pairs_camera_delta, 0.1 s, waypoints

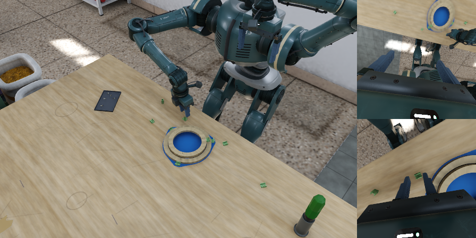R 30 -34 1362, 15 64 76, 55 58 -60, 33. L 254 -220 963, 3 70 72, -71 -49 50, 110. Base. Camera 1759, -3 -70 -72

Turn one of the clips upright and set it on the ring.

R: position x=+0 y=+3 z=+0 rotation rx=-3.1 ry=-7.8 rz=-2.3 | L: position x=+0 y=+0 z=+0 | base forward=+0 left=+0 turn_left=+0.0
